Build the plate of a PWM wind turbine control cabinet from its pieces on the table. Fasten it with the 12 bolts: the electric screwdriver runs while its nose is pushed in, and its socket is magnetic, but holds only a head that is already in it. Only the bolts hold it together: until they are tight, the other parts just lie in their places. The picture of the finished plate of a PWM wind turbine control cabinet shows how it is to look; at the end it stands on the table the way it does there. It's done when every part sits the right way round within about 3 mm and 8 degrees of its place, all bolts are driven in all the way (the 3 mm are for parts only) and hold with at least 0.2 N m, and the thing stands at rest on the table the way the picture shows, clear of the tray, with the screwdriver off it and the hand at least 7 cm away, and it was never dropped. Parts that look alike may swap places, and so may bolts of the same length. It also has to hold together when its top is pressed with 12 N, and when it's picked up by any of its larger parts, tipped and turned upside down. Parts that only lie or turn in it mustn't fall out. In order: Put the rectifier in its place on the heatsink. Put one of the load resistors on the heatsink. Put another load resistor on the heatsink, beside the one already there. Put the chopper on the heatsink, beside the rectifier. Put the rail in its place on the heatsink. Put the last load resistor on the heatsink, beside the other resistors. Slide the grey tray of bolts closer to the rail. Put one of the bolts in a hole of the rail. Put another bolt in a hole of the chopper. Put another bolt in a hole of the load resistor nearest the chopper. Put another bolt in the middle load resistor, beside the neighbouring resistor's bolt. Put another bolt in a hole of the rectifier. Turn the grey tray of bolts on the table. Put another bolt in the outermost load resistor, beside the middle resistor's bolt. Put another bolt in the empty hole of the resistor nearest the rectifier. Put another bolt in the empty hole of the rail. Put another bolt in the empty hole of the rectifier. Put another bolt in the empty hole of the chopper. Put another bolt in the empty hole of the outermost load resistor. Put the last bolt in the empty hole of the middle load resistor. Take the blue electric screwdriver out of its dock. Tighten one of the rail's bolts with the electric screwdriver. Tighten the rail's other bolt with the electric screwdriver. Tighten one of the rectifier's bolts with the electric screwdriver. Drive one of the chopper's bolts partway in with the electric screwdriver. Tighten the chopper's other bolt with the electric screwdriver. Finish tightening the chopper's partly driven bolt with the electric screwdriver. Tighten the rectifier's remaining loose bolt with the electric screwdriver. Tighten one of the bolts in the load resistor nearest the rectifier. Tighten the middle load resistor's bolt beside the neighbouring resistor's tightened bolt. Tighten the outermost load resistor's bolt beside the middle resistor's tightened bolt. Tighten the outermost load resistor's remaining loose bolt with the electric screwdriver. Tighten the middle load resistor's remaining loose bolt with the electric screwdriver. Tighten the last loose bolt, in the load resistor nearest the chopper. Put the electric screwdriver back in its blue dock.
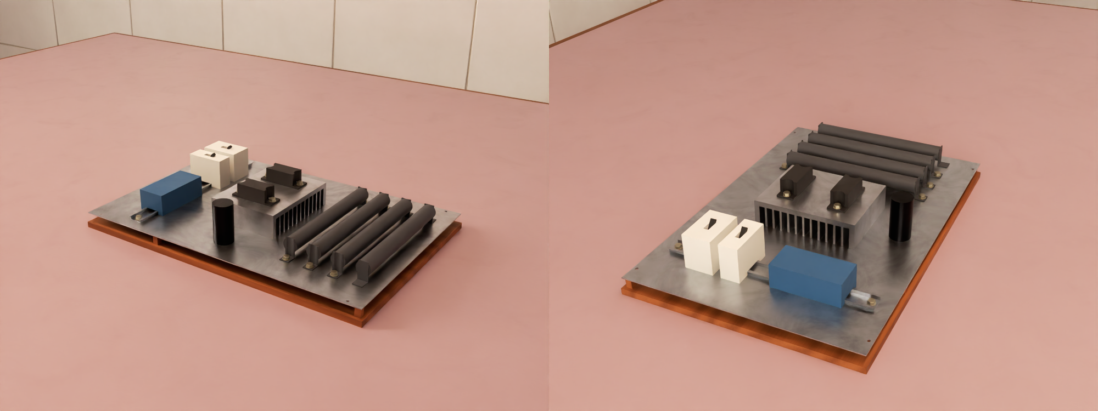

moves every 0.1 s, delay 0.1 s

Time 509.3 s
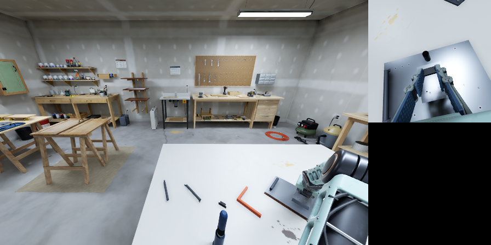C521 R674656379547579539564501423031e594547302

R499500500
hold
R500501500
hold
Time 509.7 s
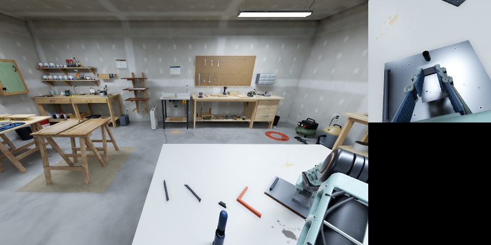C521 R674656379547578540564501423031e593547303

R500501500
R500501500
hold
R500502500
hold
R500502500500500500500
hold
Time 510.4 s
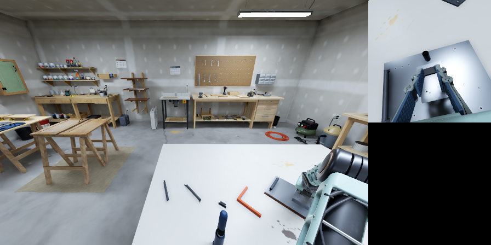C521 R674657379548578540564501423031e593547303

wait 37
R500502500
hold
R500502501
hold
hold
R501502500
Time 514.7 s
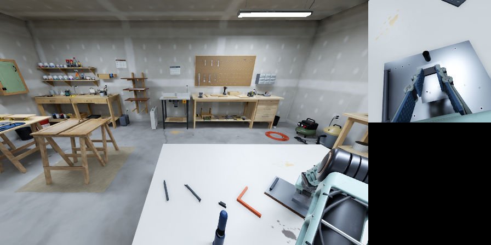C521 R674657379548578540564501423031e593547304

hold
R500502500
hold
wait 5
Re498501503
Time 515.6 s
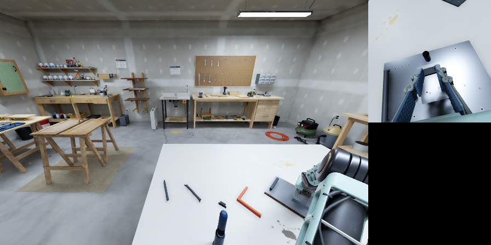C521 R674657379548578540564501423031e593548304

hold
hold
hold
R500502500
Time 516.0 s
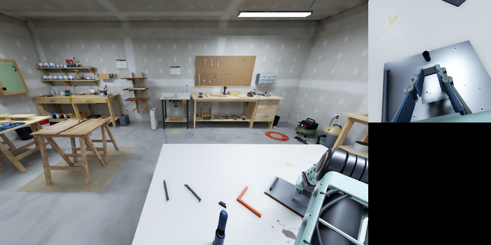C521 R674657379548578540564501423031e592547304

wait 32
R500502500500500500514
R500502500500500500512
hold
hold
R500499500
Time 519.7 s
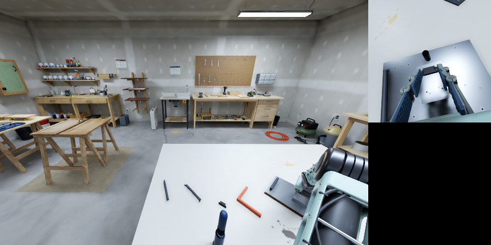C521 R674658379548578540564501423044e592548305

hold
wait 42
R500498500
R500495500
R500492500
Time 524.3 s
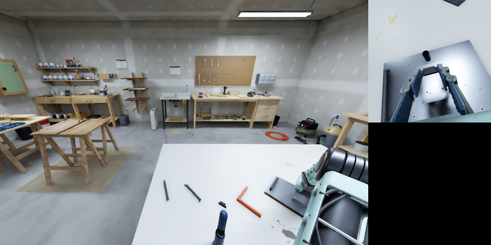C521 R674657379548578540564501423043e592547304

R499490500
R497487500
R493486501500500501497
R485489501499501502500
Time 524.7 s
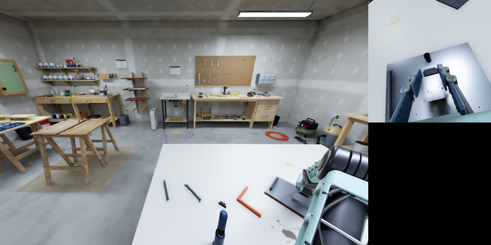C521 R673652379548578540564501423043e591545303

R476492501499501503500
R465497503499501503500
R457500503498502504500
R453501504498502505500
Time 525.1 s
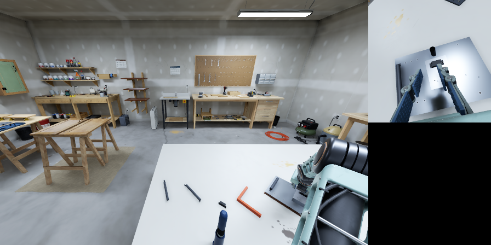C521 R663649380545580539563502422040e585539303

R453500503498502505500
R450500504498502505500
R450500505498503504500
R450501504498503505500
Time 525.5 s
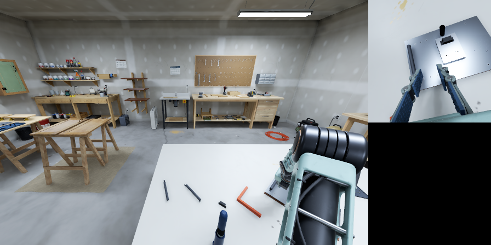C521 R642649381541584535560505420040e572532307

R451500504497502505500
R450500504497502505500
R450500504498502505500e479492501
R450500504498502505500
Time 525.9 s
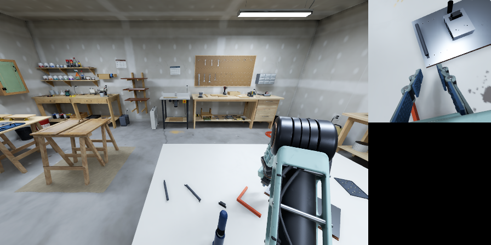C521 R617649383536588531556506417040e557526309

R451500504498502504500
R449501504497502505500
R451500504498502505500
R452500504498502504500e485497500
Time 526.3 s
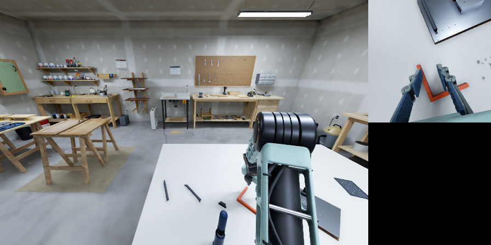C521 R597649384531591527553507416040e549524309

R451500504497503504500
R451500505497503505500
R451501505498502505500
R451501504498502505500
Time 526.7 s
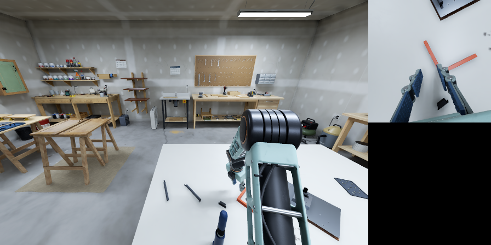C521 R575649385526594523549507413040e542523309

R451500503498502504500
R450500504498502504500
R451501505497502505500
R451501504497503505500
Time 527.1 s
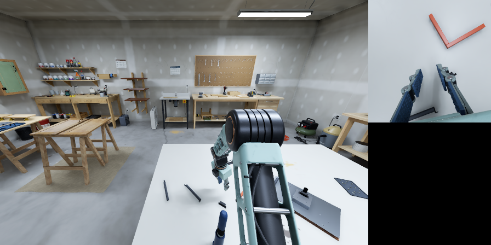C521 R553649387521596519546508412040e534523310

R450500503497503504500
R450500504498502504500
R451500505498502505500
R450500504497503505500
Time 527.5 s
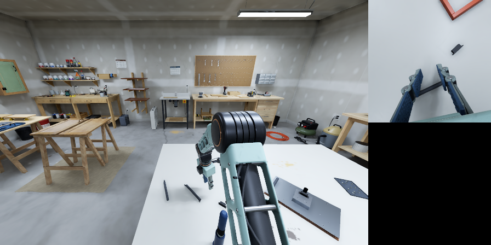C521 R531649388516598515542507409040e527525312

R451500504497503504500
R450501504498502504500e488509508
R450502504498502504500
R453501504498502504500
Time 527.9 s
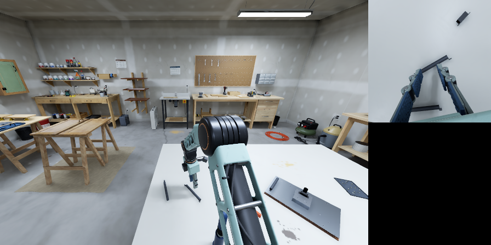C521 R506649390510599509537505407040e519531316

R451501504497502504500
R451502504497503504500
R451505504498503504500
R454509503498502504500
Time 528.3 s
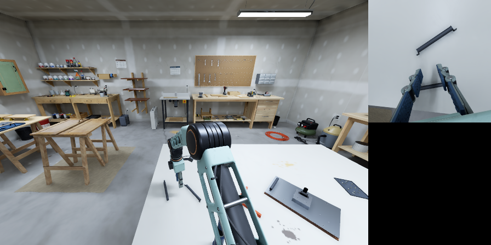C521 R488650391505600505534503406040e513536319

R461513503498502504500
R470515503499502503500
R478515502499501502500
R488511501
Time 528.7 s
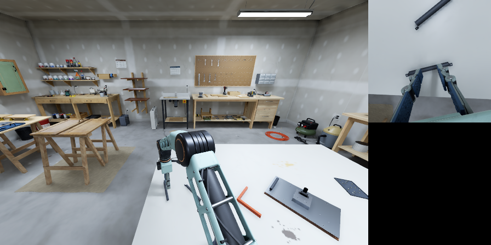C521 R469656392501600501530501405040e504546324

R495508501
R498503501501500501500
hold
hold
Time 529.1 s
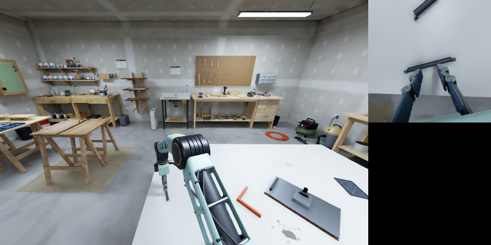C521 R466659393500600501530501405040e503547325

hold
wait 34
R500501499
R501502499
R501504499
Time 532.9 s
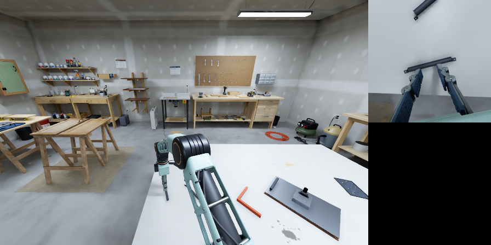C521 R467659393499600502530502405040e504547325

R500507499
R500509499
R500510499
R500509500
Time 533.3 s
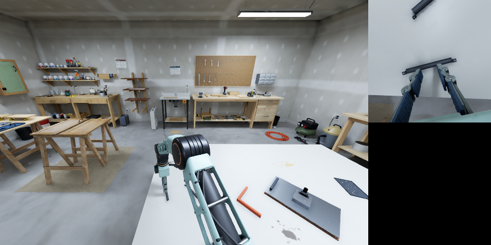C521 R467661392499600502530502405040e503548325

R500507500
R500504500
hold
hold
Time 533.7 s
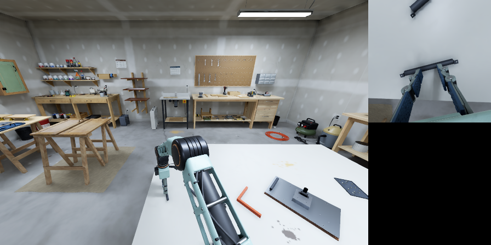C521 R467664392499600502530502405040e503550326

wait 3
R500501500
hold
R500502500
R500502500
R500503500
hold
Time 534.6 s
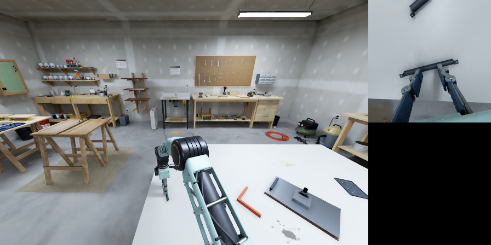C521 R467665392499600502530502405040e503550327

R501503500
R503503501
R505503501
R507503502
R507503502
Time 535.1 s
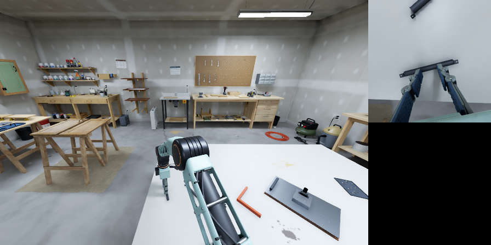C521 R468665393499600501530502405040e503550327

R507503502
R506503502
R505503501
R505502501
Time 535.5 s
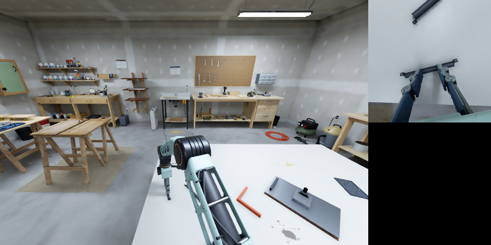C521 R470665394499600501530501405040e504550327

R505502501
R505502502
R505502502
R505502501
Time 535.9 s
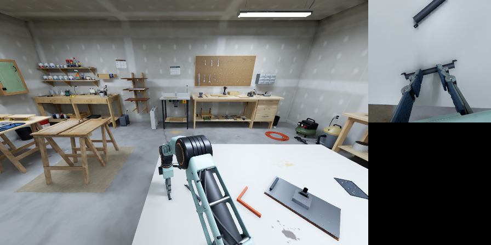C521 R472665394499600501530502405040e506549327

hold
hold
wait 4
Re484501494
hold
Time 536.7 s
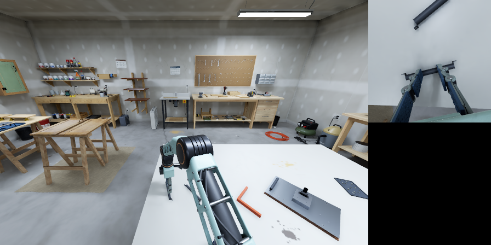C521 R473665394499600501530502405040e506549327

hold
R501500501
R501498500
R500496500
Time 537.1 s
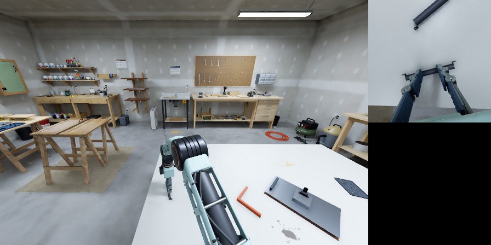C521 R473664394499600501530501405040e502549326

R499493500
R499492500500500499500
R499493500501500496540
R499495500502500493540
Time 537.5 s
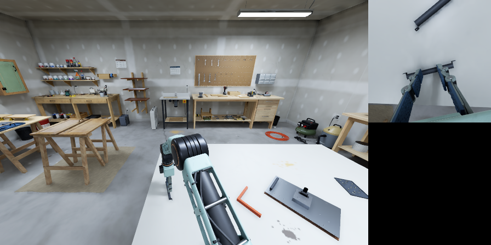C521 R473662394500600502530502405040e502548325

R499497500503500490540
R499500499504500487540
R499501499504500484540
R498501500505500483540
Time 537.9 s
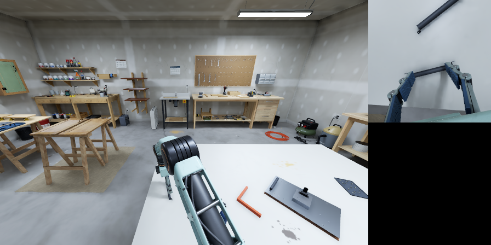C521 R473661394514599506530502405089e494549321

R498502500506500483535
R499501500506500483500
R499502500505500483500
R499504499505500483500
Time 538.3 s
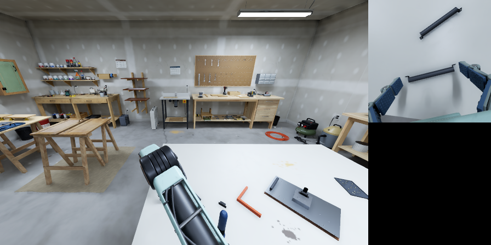C521 R472661394538591514530502405138e481556317

R499505499504500486500
R498505500503500489500
R500505500503500493500
R500505500502500496500
